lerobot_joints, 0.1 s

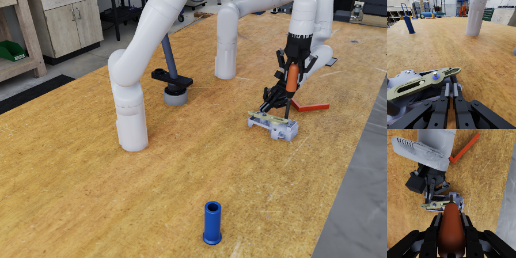R joints 53 38 17 72 -11 72 -126, 461 52 209, 0 0 -100, 100 0 0, 34. L joints -21 66 -32 111 -42 43 150, 376 65 51, -32 -83 -46, -93 36 1, 6. Camera 752 -1003 692, -46 69 -56, 84 55 -1
{"right_j1.pos": 52.8, "right_j2.pos": 38.0, "right_j3.pos": 17.1, "right_j4.pos": 71.8, "right_j5.pos": -10.8, "right_j6.pos": 71.8, "right_j7.pos": -125.7, "right_grip.pos": 40, "left_j1.pos": -21.1, "left_j2.pos": 65.9, "left_j3.pos": -32.4, "left_j4.pos": 110.5, "left_j5.pos": -42.1, "left_j6.pos": 43.3, "left_j7.pos": 150.1, "left_grip.pos": 7}

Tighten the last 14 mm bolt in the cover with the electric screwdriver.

{"right_j1.pos": 52.7, "right_j2.pos": 38.3, "right_j3.pos": 16.9, "right_j4.pos": 73.2, "right_j5.pos": -11.0, "right_j6.pos": 70.0, "right_j7.pos": -125.4, "right_grip.pos": 29, "left_j1.pos": -20.9, "left_j2.pos": 66.2, "left_j3.pos": -32.2, "left_j4.pos": 110.6, "left_j5.pos": -42.2, "left_j6.pos": 42.4, "left_j7.pos": 150.3, "left_grip.pos": 9}
